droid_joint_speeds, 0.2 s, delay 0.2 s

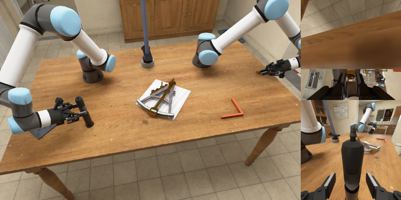R joints -34 31 91 54 66 10, 508 -442 901, -47 81 -35, 86 50 0, 68. L joints -74 42 88 69 92 -1, 296 789 785, -28 -84 -47, 95 -32 0, 21. Camera 1204 -166 1625, -69 10 -72, 17 98 -3

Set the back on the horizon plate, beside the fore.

[0.00, 0.00, 0.00, 0.00, 0.00, 0.00, 0.20, 0.24, -0.39, 0.38, 0.25, 0.14, 0.04, 1.00]
